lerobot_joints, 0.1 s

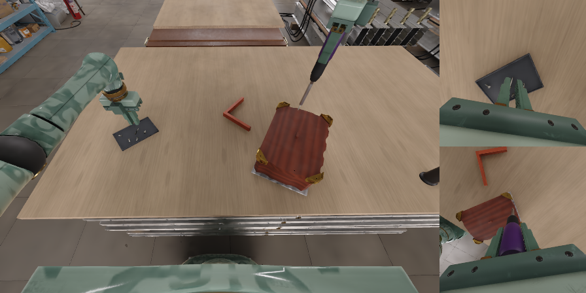R joints 113 34 -90 62 141 -126 19, 617 -278 291, 0 -1 -100, 82 -57 0, 34. L joints 67 33 -48 63 95 -117 56, 606 323 46, 0 0 -100, -3 -100 0, 12. Torso joints 264. Base. Head 0 56. Camera 169 0 526, 56 0 -83, 0 -100 0
{"right_j1.pos": 113.3, "right_j2.pos": 33.5, "right_j3.pos": -90.2, "right_j4.pos": 62.4, "right_j5.pos": 140.7, "right_j6.pos": -126.3, "right_j7.pos": 18.8, "right_grip.pos": 31, "left_j1.pos": 66.8, "left_j2.pos": 32.7, "left_j3.pos": -47.5, "left_j4.pos": 63.4, "left_j5.pos": 94.7, "left_j6.pos": -117.4, "left_j7.pos": 56.0, "left_grip.pos": 11, "t1.pos": 263.9, "forward.pos": 0.0, "left.pos": 0.0, "turn_left.pos": 0.0, "pan.pos": 0.0, "tilt.pos": 56.0}

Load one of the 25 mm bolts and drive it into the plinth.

{"right_j1.pos": 113.2, "right_j2.pos": 33.6, "right_j3.pos": -90.2, "right_j4.pos": 62.7, "right_j5.pos": 140.5, "right_j6.pos": -126.2, "right_j7.pos": 18.9, "right_grip.pos": 22, "left_j1.pos": 66.8, "left_j2.pos": 32.7, "left_j3.pos": -47.5, "left_j4.pos": 63.5, "left_j5.pos": 94.7, "left_j6.pos": -117.4, "left_j7.pos": 56.0, "left_grip.pos": 11, "t1.pos": 264.0, "forward.pos": 0.0, "left.pos": 0.1, "turn_left.pos": 0.0, "pan.pos": 0.1, "tilt.pos": 55.9}
